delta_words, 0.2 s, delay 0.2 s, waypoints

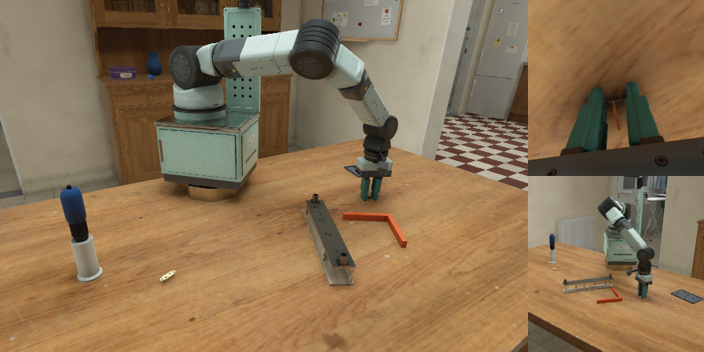R 337 459 916, 0 100 0, -100 0 -10, 23. Camera 472, 1 40 92, 100 -2 0

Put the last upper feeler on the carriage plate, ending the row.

R down 2 tipaway 0 close 23
